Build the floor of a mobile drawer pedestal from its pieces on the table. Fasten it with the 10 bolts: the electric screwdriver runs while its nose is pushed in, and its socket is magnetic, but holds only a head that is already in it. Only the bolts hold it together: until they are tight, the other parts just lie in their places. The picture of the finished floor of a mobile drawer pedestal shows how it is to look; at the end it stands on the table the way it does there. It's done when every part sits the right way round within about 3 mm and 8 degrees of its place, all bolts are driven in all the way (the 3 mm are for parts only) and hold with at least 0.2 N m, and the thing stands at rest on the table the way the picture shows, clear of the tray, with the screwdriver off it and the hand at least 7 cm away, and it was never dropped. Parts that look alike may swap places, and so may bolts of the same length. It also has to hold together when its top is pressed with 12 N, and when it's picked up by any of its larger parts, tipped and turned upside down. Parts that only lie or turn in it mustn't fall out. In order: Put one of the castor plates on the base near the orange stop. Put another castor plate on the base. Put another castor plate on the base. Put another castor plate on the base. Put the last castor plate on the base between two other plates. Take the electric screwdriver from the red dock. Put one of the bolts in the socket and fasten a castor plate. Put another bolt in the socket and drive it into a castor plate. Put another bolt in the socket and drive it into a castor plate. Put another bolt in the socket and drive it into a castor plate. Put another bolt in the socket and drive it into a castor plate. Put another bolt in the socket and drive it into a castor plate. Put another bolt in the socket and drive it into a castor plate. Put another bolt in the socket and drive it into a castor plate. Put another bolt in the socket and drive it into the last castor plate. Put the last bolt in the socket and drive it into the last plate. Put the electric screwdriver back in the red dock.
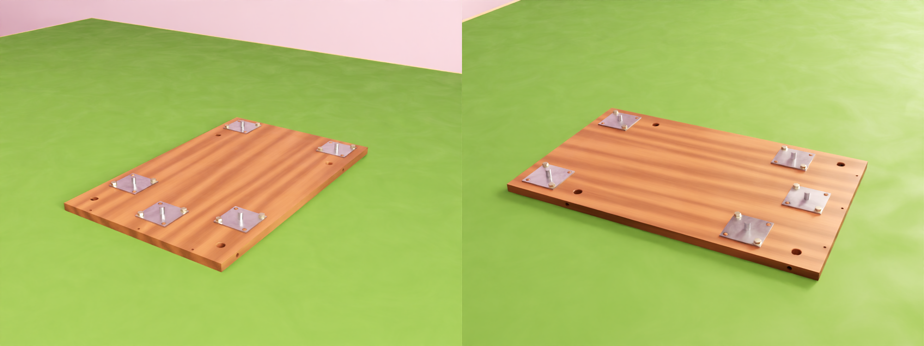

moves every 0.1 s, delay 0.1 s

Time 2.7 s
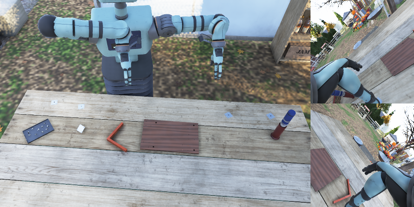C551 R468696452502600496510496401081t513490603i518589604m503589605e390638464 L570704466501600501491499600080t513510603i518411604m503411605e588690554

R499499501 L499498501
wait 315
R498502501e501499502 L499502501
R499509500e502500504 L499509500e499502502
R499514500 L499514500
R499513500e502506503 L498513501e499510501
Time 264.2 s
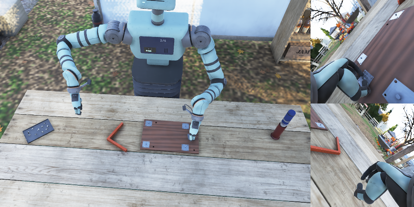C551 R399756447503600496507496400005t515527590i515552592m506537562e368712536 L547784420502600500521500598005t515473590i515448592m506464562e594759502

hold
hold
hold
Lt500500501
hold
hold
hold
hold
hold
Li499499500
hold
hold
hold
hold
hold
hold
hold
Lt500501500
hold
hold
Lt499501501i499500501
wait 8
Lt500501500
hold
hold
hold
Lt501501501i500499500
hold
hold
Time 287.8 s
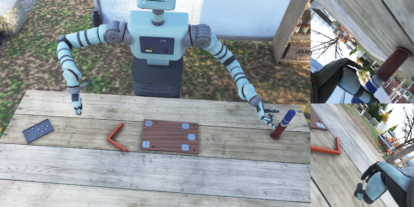C551 R400756446503600496507496400005t515527590i515552592m506537562e368712536 L653752427592505460540492591060t512510603i513411603m505464562e615748539

hold
Li501500500m500500502
Li502500501m500499515
Li504500501m499484533
Li504500501m498456539
Lm499453528
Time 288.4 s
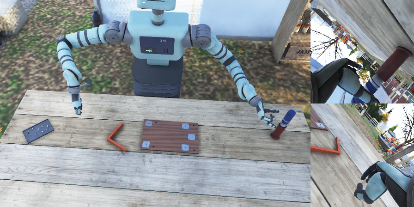C551 R400756446503600496507496400005t515527590i515552592m506537562e368712536 L653752427592505460540493591061t512510603i515411604m505462578e614748539

Lm500462510
Lm500481500
Lm500492499
hold
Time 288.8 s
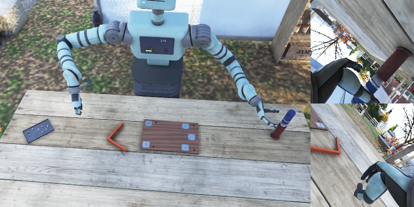C551 R400756446503600496507496400005t515527590i515552592m506537562e368712536 L653752427592505460540493591080t512510603i517412604m503414606e614748539

hold
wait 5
L503498499
L508498497
L514498495
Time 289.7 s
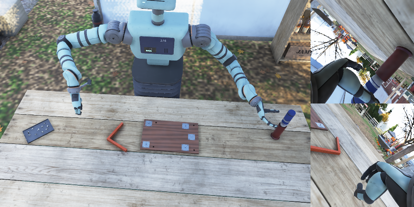C551 R400756447503600496507496400005t515527590i515552592m506537562e368712536 L653752426592505460540493591080t512510603i517412605m503411605e615748538

L519498494
L521498492
L523498490
L523498491
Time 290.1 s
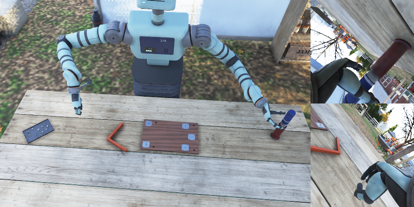C551 R400756446503600496507496400005t515527590i515552592m506537562e368712536 L661751423592505460540493591080t512510603i517412605m503411605e618745534

L521498492
L517498494
L513497496
L510498497
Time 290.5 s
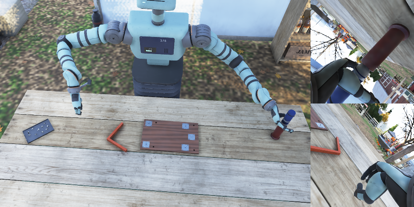C551 R400756446503600496507496400005t515527590i515552592m506537562e368712536 L671751419592505460540493591080t512510603i517412605m503411605e621742529

L506498498
L503498499
hold
hold
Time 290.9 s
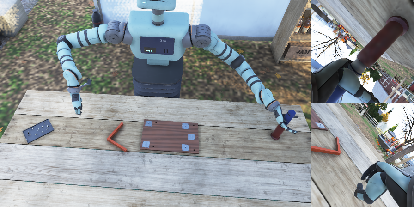C551 R400756446503600496507496400005t515527590i515552592m506537562e368712536 L674751417592505460540493591080t512510603i517412605m503411605e622741527

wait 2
Li500501500
Lt504491502i501519503m500508500
Lt510469502i500546490m501534493
Lt514449493i500552464m501553469
